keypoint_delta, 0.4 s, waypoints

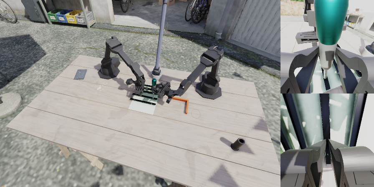R -24 891 819, 0 100 0, -30 0 -96, 5. L 77 781 788, -79 25 56, 57 0 82, 29. Camera 1683, -2 73 68, 100 3 0

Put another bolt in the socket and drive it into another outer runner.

R499500500502500500502500500 L500498501494503490506503506
